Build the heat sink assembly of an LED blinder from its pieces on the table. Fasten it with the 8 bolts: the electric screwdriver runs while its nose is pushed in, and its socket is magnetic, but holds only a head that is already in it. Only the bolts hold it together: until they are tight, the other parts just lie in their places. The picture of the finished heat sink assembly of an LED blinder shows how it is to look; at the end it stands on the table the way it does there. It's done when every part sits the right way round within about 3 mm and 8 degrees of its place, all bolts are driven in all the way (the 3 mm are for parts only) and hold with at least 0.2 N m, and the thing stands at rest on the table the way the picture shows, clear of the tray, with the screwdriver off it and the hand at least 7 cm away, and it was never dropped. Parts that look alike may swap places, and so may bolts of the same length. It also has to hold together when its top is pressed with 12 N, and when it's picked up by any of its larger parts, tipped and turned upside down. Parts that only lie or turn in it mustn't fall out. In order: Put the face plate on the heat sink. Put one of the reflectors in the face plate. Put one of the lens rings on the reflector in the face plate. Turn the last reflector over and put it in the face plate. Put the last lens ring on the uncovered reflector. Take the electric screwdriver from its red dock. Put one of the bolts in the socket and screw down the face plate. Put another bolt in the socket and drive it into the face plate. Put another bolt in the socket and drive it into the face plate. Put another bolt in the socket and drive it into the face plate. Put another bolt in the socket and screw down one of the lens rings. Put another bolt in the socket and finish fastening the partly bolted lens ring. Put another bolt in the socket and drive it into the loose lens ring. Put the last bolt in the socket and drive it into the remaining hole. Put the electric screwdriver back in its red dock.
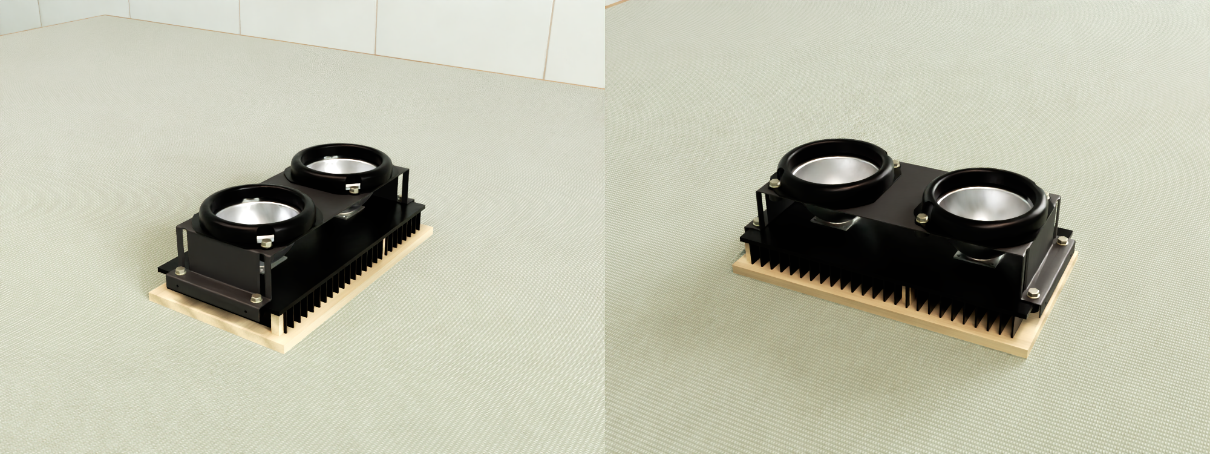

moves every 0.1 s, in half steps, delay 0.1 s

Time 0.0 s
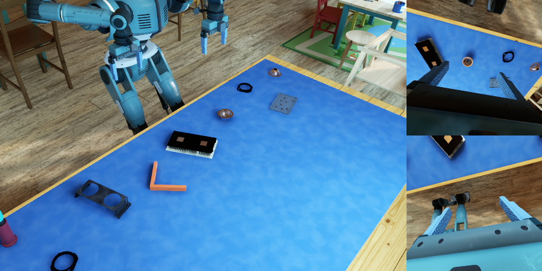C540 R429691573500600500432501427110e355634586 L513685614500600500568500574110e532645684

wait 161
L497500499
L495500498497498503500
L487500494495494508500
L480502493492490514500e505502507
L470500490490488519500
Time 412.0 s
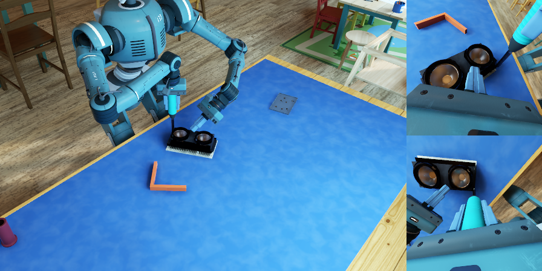C540 R471724561499600505400500494034e421683505 L490746553431560459449500586000e540705649

hold
hold
hold
hold
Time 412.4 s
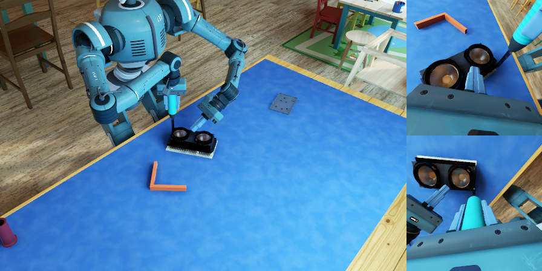C540 R471724561499600505400500494034e421683505 L490746553431560459449500586000e540705649

hold
hold
hold
hold
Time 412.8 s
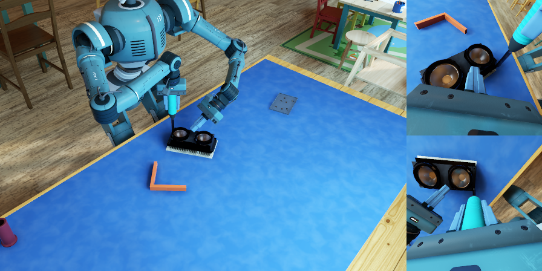C540 R471724561499600505400499494034e421683505 L490746553431560459449500586000e540705649

hold
hold
hold
hold
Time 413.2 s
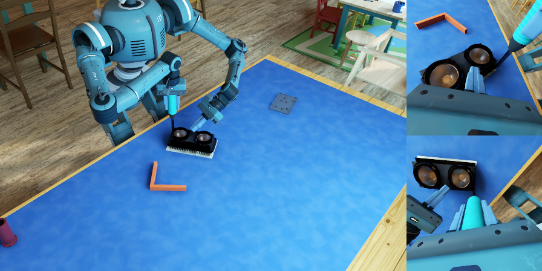C540 R471724561499600505400499494034e421683505 L490746553431560459449500586000e540705649

hold
hold
hold
hold
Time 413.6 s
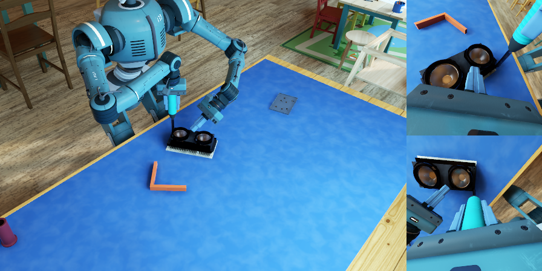C540 R471724561499600505400500494034e421683505 L490746553431560459449500586000e540705649

hold
hold
hold
hold
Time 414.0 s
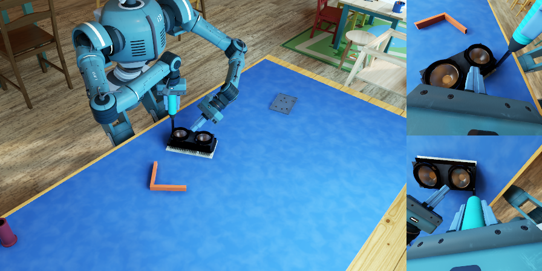C540 R471724561499600505400500494034e421683505 L490746553431560459449500586000e540705649

hold
hold
hold
hold
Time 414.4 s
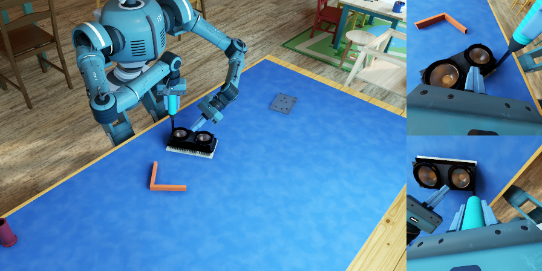C540 R471724561499600505400499494034e421683505 L490746553431560459449500586000e540705649

hold
hold
hold
hold
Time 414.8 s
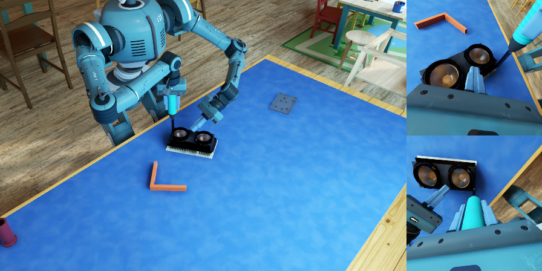C540 R471724561499600505400499494034e421683505 L490746553431560459449500586000e540705649

hold
hold
hold
hold
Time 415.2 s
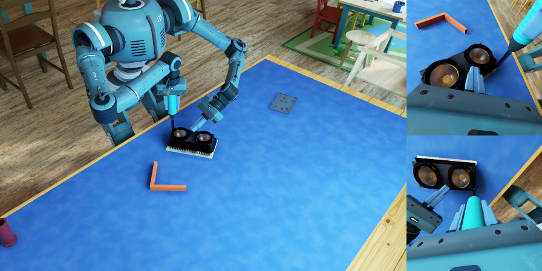C540 R471724561499600505400500494034e421683505 L490746553431560459449500586000e540705649

hold
hold
hold
hold
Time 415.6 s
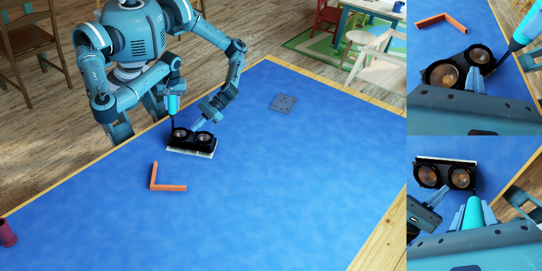C540 R471724561499600505400500494034e421683505 L490746553431560459449500586000e540705649

hold
hold
hold
hold
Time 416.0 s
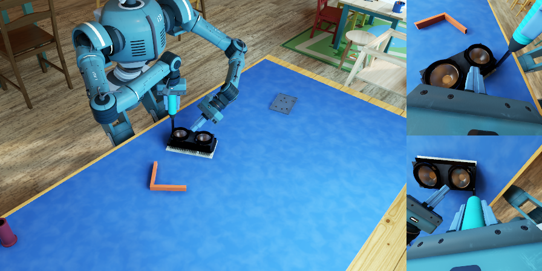C540 R471724561499600505400499494034e421683505 L490746553431560459449500586000e540705649

hold
hold
hold
hold
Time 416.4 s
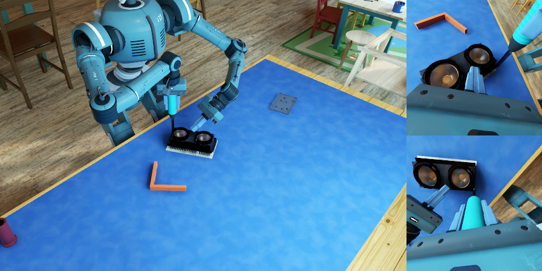C540 R471724561499600505400499494034e421683505 L490746553431560459449500586000e540705649

hold
hold
hold
hold
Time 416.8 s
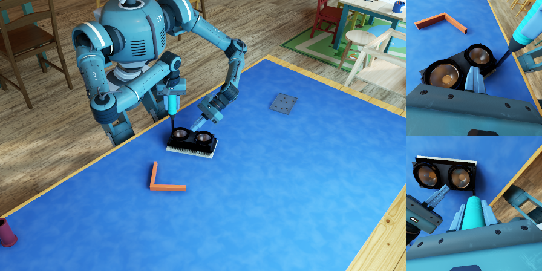C540 R471724561499600505400499494034e421683505 L490746553431560459449500586000e540705649

hold
hold
hold
hold
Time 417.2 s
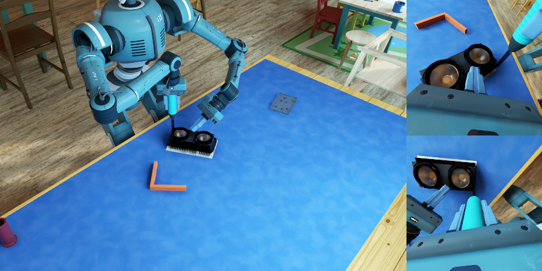C540 R471724561499600505400500494034e421683505 L490746553431560459449500586000e540705649

hold
hold
hold
hold
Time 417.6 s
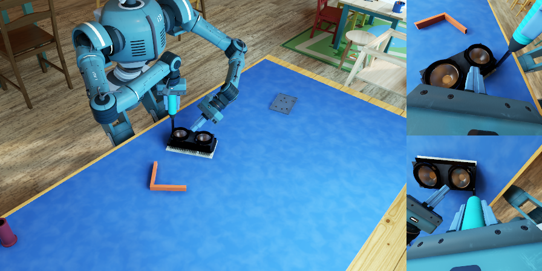C540 R471724561499600505400500494034e421683505 L490746553431560459449500586000e540705649

hold
hold
hold
hold
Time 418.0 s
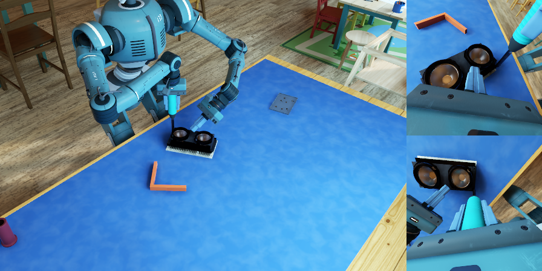C540 R471724561499600505400499494034e421683505 L490746553431560459449500586000e540705649

hold
hold
hold
hold
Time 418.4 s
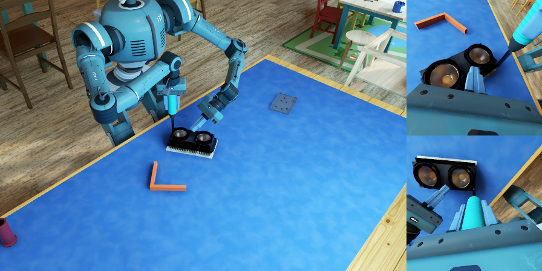C540 R471724561499600505400500494034e421683505 L490746553431560459449500586000e540705649

hold
hold
hold
hold
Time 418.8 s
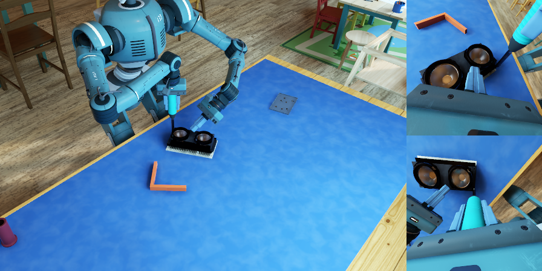C540 R471724561499600505400499494034e421683505 L490746553431560459449500586000e540705649

hold
hold
hold
hold
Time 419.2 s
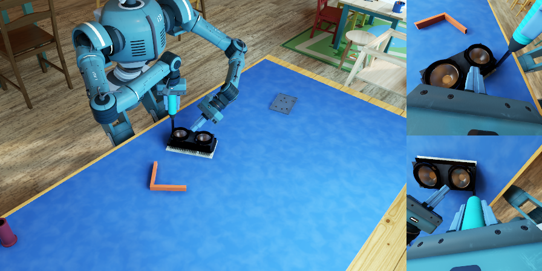C540 R471724561499600505400499494034e421683505 L490746553431560459449500586000e540705649

hold
hold
hold
hold
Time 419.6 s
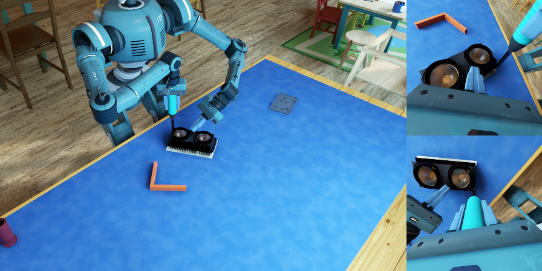C540 R471724561499600505400500494034e421683505 L490746553431560459449500586000e540705649

hold
hold
hold
hold
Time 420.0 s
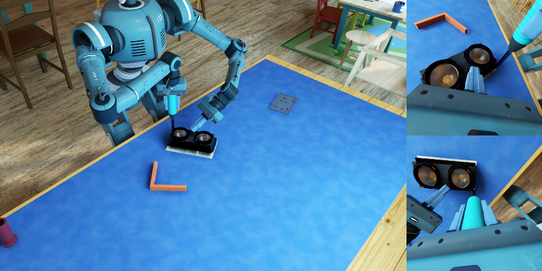C540 R471724561499600505400500494034e421683505 L490746553431560459449500586000e540705649

hold
hold
hold
hold
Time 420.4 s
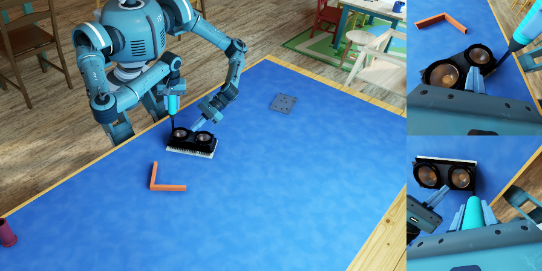C540 R471724561499600505400499494034e421683505 L490746553431560459449500586000e540705649

hold
hold
hold
hold
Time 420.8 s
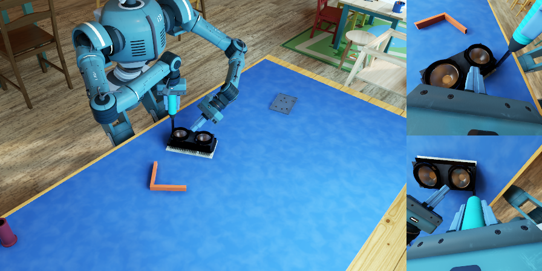C540 R471724561499600505400499494034e421683505 L490746553431560459449500586000e540705649

hold
hold
hold
hold
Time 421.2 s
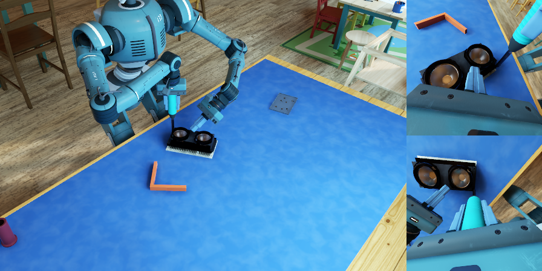C540 R471724561499600505400499494034e421683505 L490746553431560459449500586000e540705649

hold
hold
hold
hold
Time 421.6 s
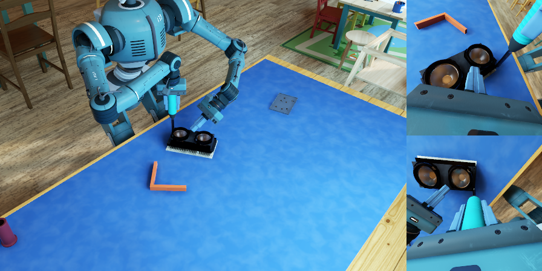C540 R471724561499600505400500494034e421683505 L490746553431560459449500586000e540705649

hold
hold
hold
hold
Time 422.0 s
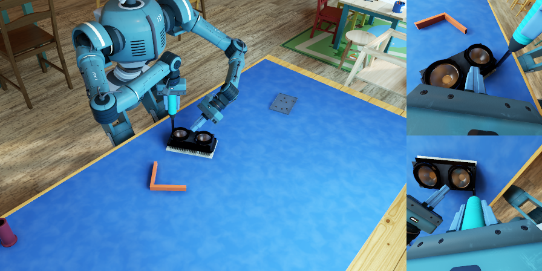C540 R471724561499600505400500494034e421683505 L490746553431560459449500586000e540705649

hold
hold
hold
hold
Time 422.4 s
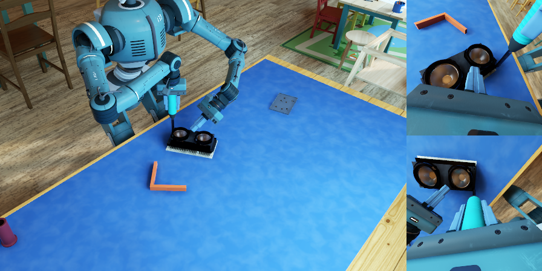C540 R471724561499600505400499494034e421683505 L490746553431560459449500586000e540705649

hold
hold
hold
hold
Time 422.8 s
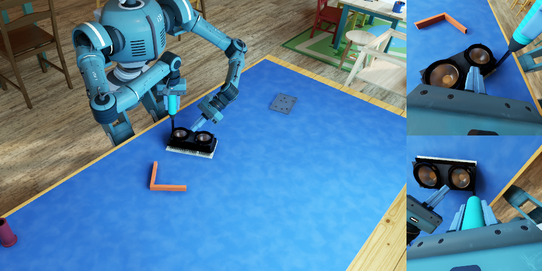C540 R471724561499600505400499494034e421683505 L490746553431560459449500586000e540705649

hold
hold
hold
hold
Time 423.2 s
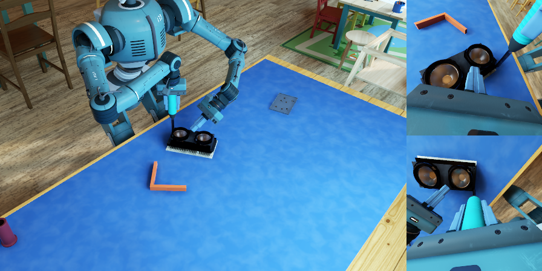C540 R471724561499600505400500494034e421683505 L490746553431560459449500586000e540705649

hold
hold
hold
hold
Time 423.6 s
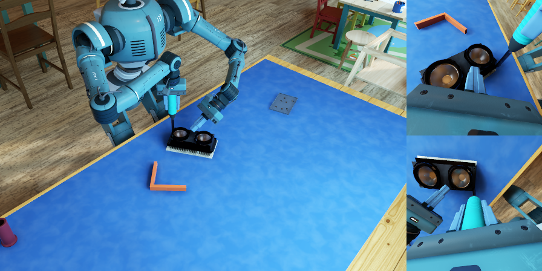C540 R471724561499600505400500494034e421683505 L490746553431560459449500586000e540705649

hold
hold
hold
hold
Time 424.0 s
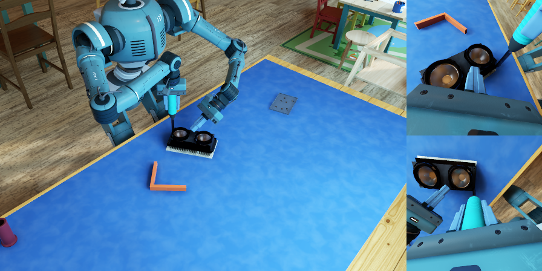C540 R471724561499600505400500494034e421683505 L490746553431560459449500586000e540705649

hold
hold
hold
hold
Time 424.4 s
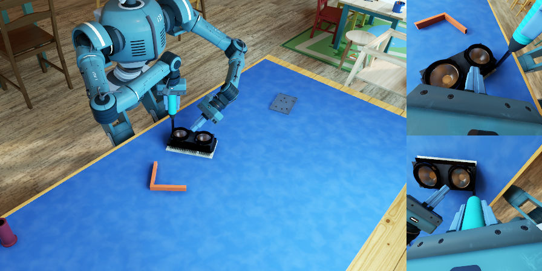C540 R471724561499600505400499494034e421683505 L490746553431560459449500586000e540705649

hold
hold
hold
hold
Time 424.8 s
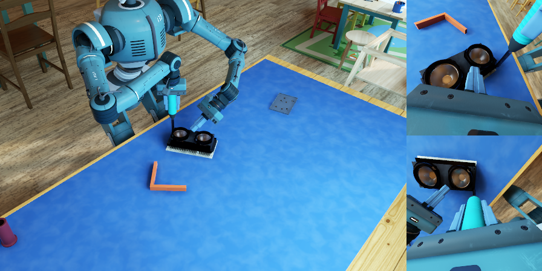C540 R471724561499600505400500494034e421683505 L490746553431560459449500586000e540705649

hold
hold
hold
hold
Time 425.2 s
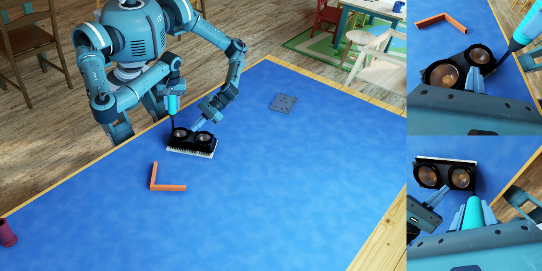C540 R471724561499600505400499494034e421683505 L490746553431560459449500586000e540705649

hold
hold
hold
hold
